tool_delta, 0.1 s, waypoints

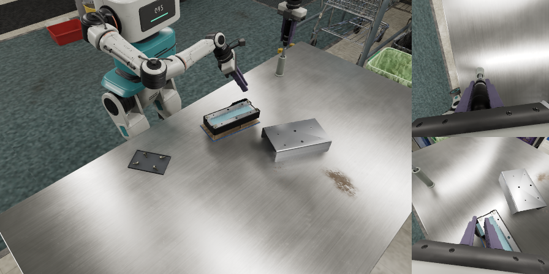R 177 832 1157, 52 85 3, -5 7 -100, 22. L 407 782 1481, 0 100 0, 69 -1 -73, 31. Base. Camera 1745, 1 70 71, 100 -1 0

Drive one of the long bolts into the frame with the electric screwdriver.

R500500501499500501500 L499500466500500501483 B500500500
